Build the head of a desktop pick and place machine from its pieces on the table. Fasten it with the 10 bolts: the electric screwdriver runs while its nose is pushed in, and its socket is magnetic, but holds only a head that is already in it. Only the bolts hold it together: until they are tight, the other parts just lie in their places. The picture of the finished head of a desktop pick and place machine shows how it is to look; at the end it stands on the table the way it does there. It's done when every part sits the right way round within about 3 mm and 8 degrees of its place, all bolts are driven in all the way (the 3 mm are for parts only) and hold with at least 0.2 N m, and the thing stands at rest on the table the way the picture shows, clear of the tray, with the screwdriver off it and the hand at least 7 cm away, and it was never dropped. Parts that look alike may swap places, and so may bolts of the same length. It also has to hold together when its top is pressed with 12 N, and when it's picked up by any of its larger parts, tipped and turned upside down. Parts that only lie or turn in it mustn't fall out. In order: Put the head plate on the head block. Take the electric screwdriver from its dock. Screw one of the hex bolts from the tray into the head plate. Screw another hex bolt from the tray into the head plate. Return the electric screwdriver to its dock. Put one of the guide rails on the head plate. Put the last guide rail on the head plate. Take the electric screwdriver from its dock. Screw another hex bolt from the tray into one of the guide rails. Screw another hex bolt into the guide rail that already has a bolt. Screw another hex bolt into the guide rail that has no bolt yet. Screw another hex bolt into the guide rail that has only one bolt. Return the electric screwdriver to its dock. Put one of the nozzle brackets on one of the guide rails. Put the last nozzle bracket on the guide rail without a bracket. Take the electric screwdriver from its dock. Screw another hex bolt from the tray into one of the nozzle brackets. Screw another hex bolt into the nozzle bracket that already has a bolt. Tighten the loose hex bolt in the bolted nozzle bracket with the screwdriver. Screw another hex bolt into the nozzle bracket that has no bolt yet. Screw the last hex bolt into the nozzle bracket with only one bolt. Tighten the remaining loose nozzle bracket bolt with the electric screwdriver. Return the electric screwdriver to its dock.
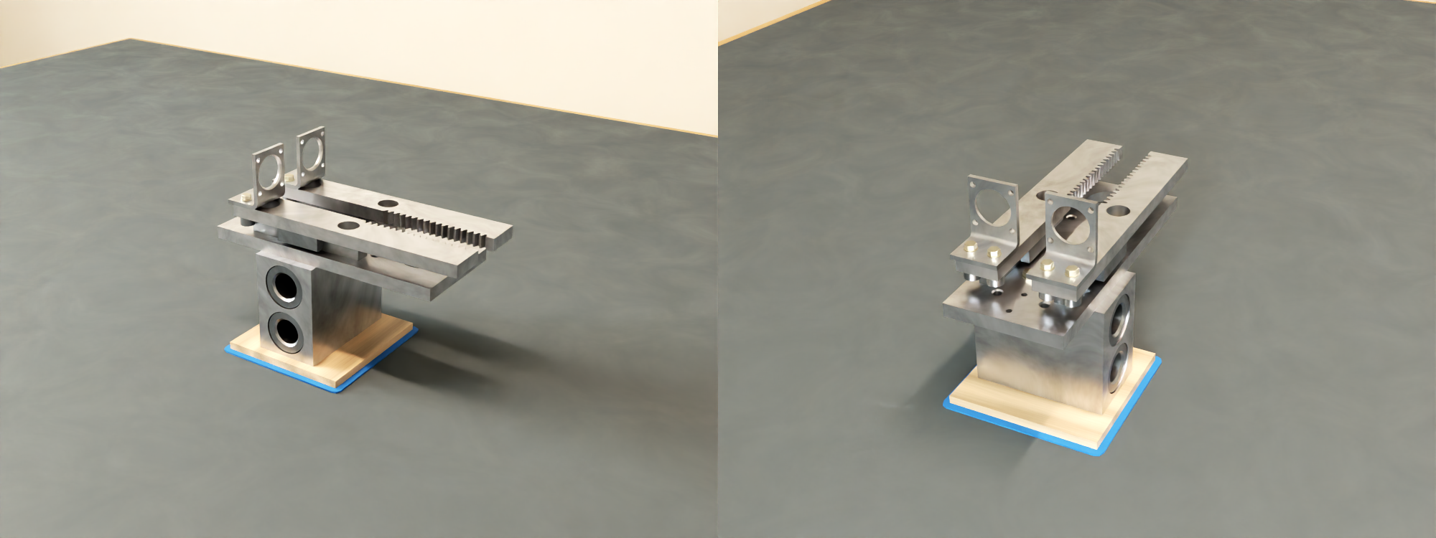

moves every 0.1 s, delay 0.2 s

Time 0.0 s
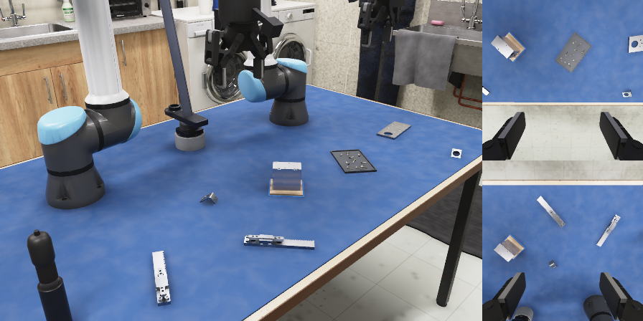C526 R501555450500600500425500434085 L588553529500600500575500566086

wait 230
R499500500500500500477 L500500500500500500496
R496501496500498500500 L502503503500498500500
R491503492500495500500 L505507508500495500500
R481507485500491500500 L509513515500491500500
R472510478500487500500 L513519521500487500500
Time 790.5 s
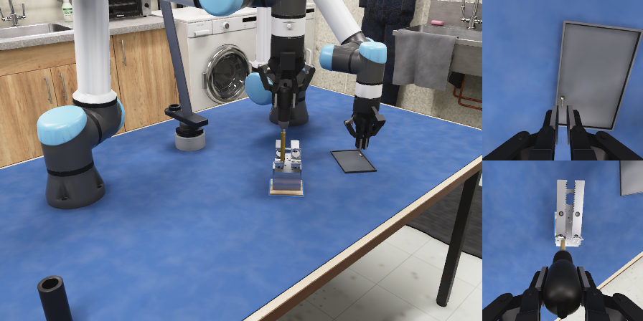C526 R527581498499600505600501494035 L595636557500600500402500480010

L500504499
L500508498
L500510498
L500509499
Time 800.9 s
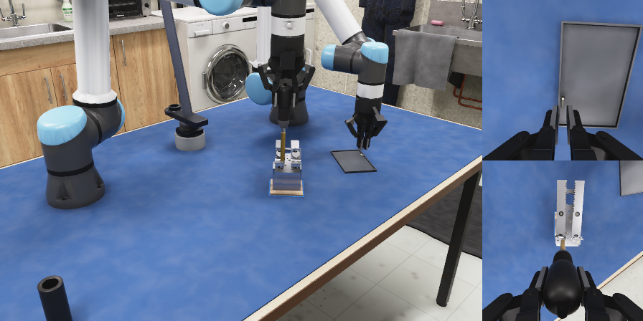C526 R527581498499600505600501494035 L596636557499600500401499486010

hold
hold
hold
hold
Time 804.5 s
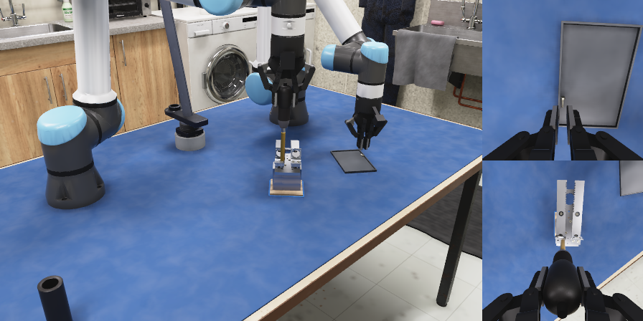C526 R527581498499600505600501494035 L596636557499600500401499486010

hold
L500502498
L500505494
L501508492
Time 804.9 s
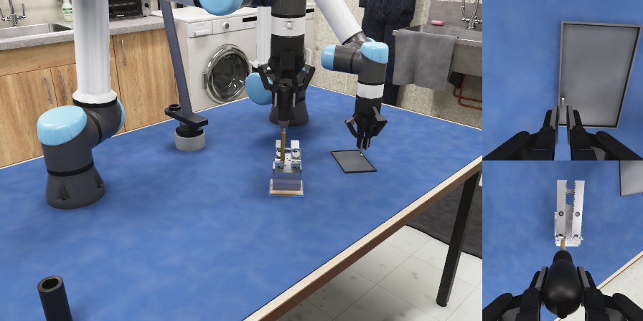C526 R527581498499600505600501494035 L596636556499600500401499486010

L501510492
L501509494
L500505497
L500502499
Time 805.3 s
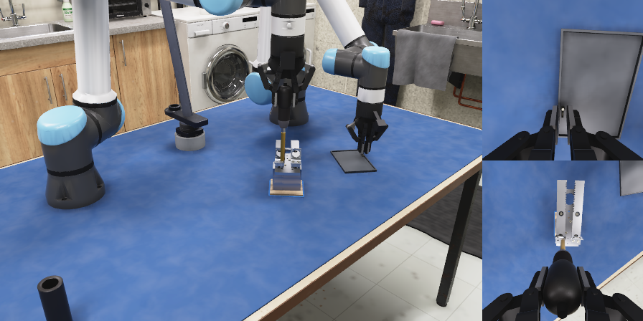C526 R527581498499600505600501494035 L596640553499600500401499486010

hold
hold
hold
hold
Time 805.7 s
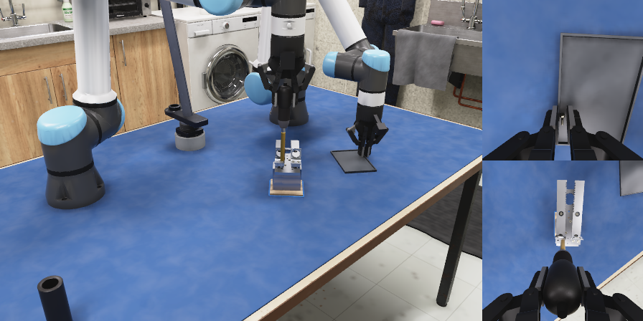C526 R527581498499600505600501494035 L596641553499600500401499486010

hold
hold
hold
hold
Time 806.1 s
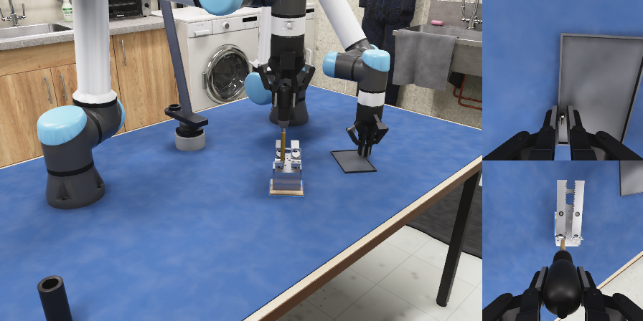C526 R527581498499600505600501494035 L596641553499600500401499486010

hold
hold
L500500500500500500497
hold
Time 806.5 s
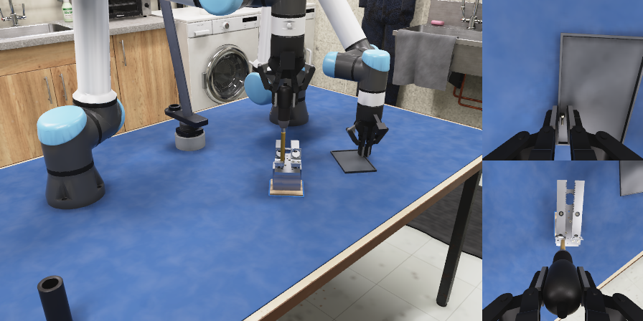C526 R527581498499600505600501494035 L596641553499600500401499486010

hold
L500501500500500500497
hold
L500502500500500500507
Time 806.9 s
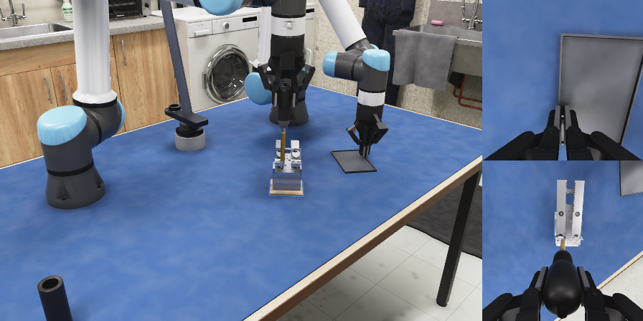C526 R527581498499600505600501494035 L596640553499600500401499486000

hold
R500499500 L500500500
hold
hold
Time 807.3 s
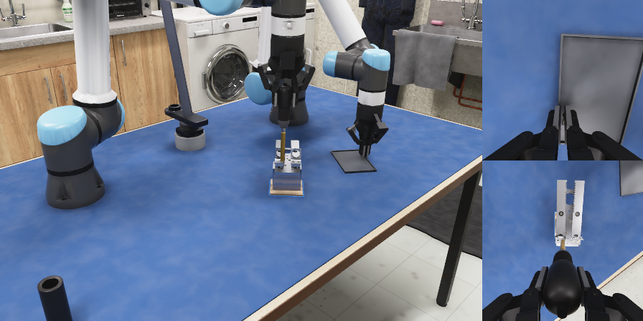C526 R527581498499600505600501494035 L596640553499600500401499486004

hold
hold
hold
hold
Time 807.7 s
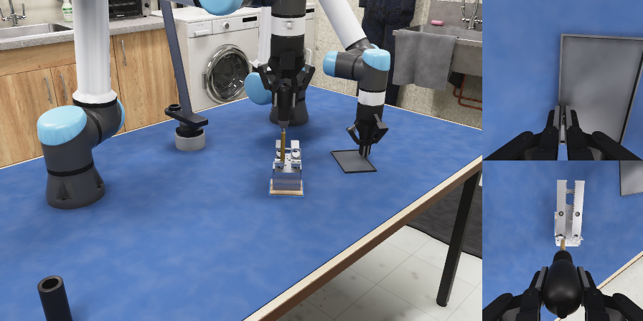C526 R527581498499600505600501494035 L596640553499600500401499486004

hold
L500500500500500500506
hold
hold
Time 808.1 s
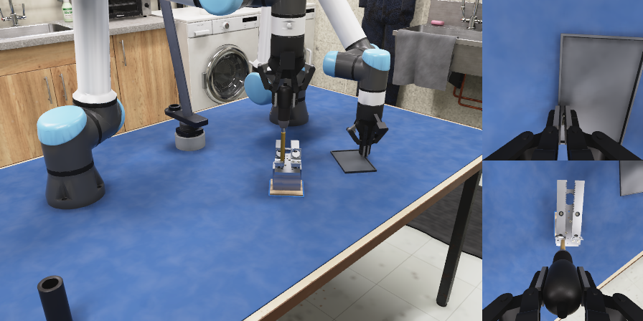C526 R527581498499600505600501494035 L596640553499600500401499486005

L500498500
L500496500
L499491502
L497488505
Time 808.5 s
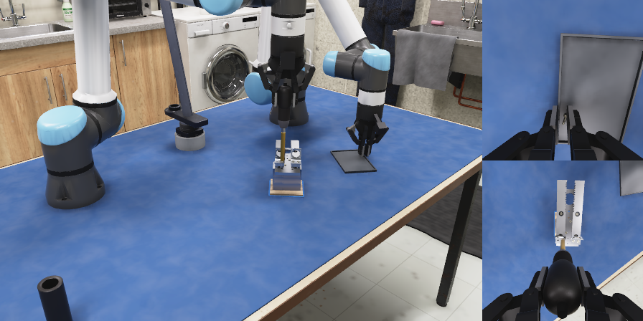C526 R527581498499600505600501494035 L596640553499600500401499486010

L495486508
L493487510
L494490508
L496494505
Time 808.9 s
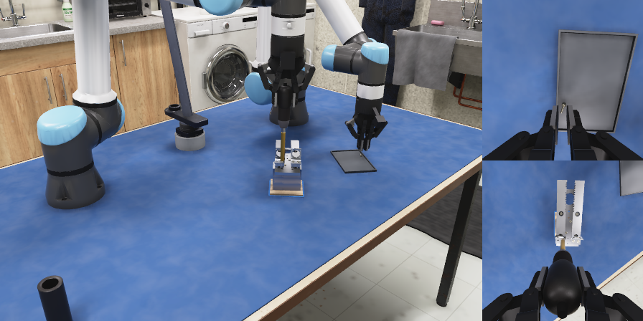C526 R527581498499600505600501494035 L595634555499600499401499486010

L498497503
hold
hold
hold
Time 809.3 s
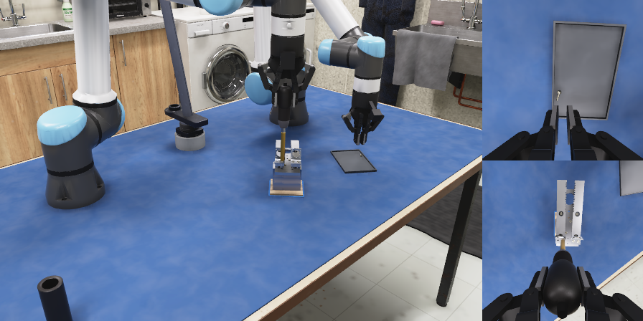C526 R527581498499600505600501494035 L593632557499600500401499486010

hold
hold
hold
hold
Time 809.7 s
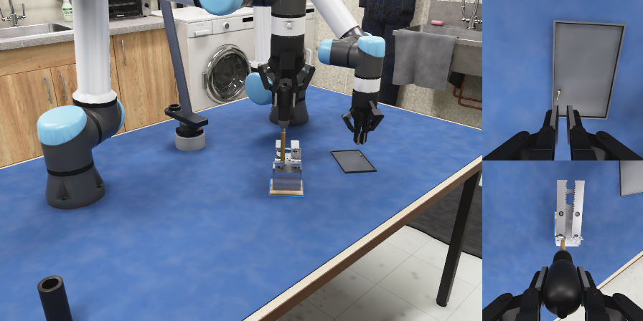C526 R527581498499600505600501494035 L593632557499600500401499486010

hold
hold
hold
hold
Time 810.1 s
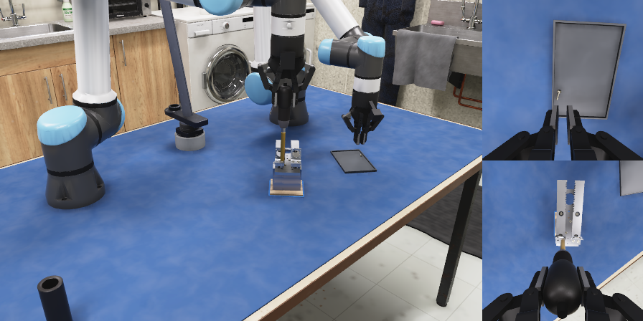C526 R527581498499600505600501494035 L593632557499600500401499486010

hold
hold
hold
hold
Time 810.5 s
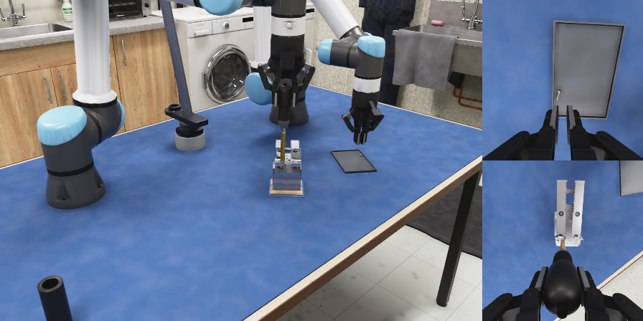C526 R527581498499600505600501494035 L593632557499600500401499486010

hold
hold
hold
hold
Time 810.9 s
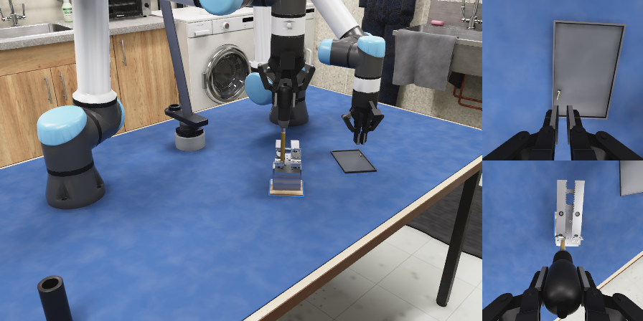C526 R527581498499600505600501494035 L593632557499600500401499486010

hold
hold
hold
hold
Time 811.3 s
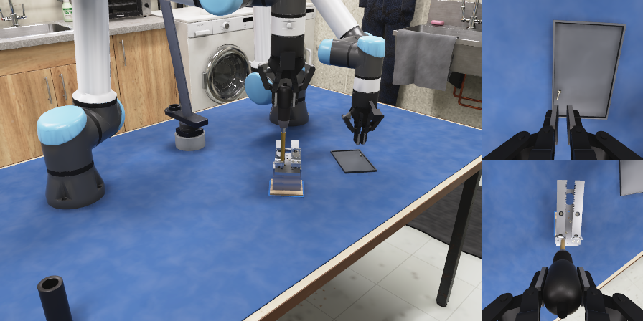C526 R527581498499600505600501494035 L593632557499600500401499486010

hold
hold
hold
hold
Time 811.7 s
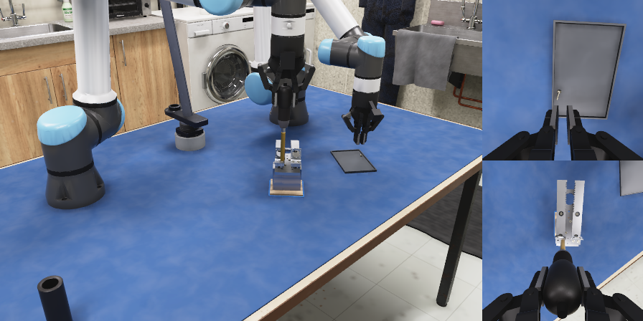C526 R527581498499600505600501494035 L593632557499600500401499486010

hold
hold
hold
hold
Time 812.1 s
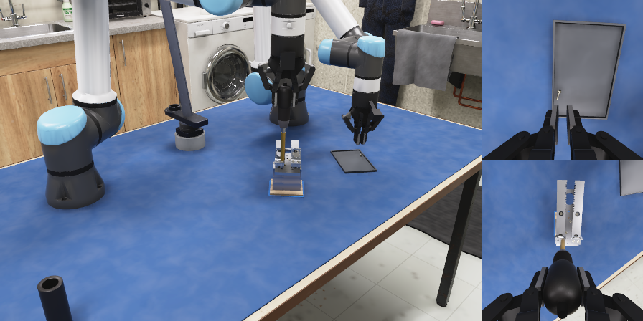C526 R527581498499600505600501494035 L593632557499600500401499486010

hold
hold
hold
hold
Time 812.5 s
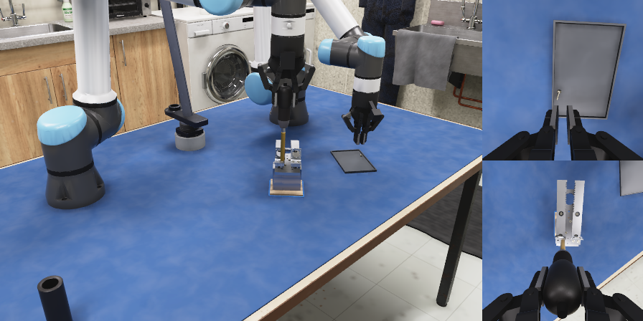C526 R527581498499600505600501494035 L593632557499600500401499486010

hold
hold
hold
hold
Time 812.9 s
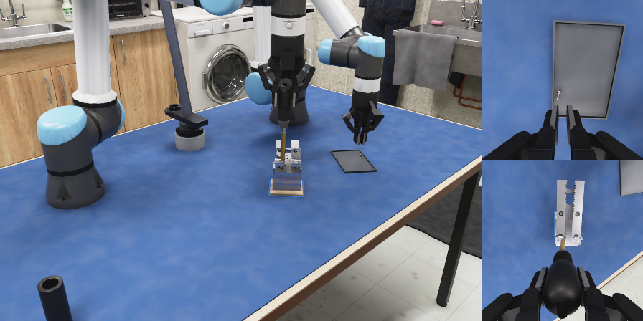C526 R527581498499600505600501494035 L593632557499600500401499486010

hold
hold
hold
hold
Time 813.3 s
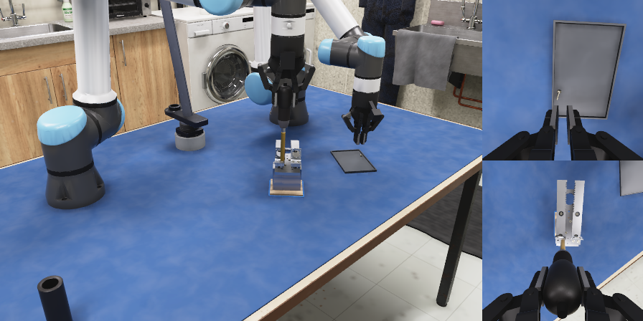C526 R527581498499600505600501494035 L593632557499600500401499486010

hold
hold
hold
hold
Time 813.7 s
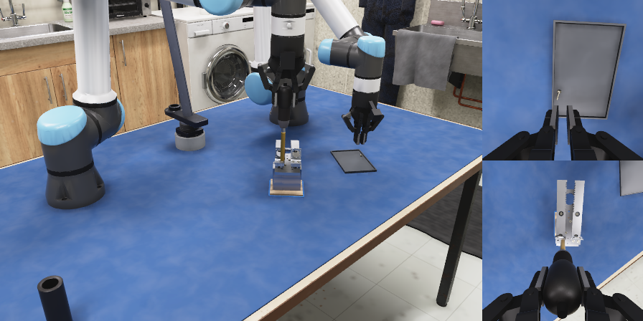C526 R527581498499600505600501494035 L593632557499600500401499486010

hold
hold
L500500500500501499500
L500500500500503499500
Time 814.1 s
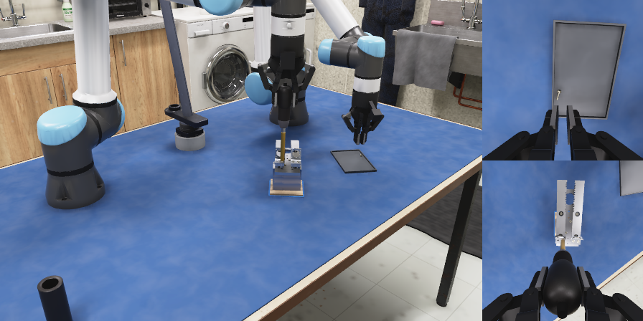C526 R527581498499600505600501494035 L593632557499600500401499486010

L501500500500505500500
L501500500500508500500
L501499499500512500500
L501499499500515500500
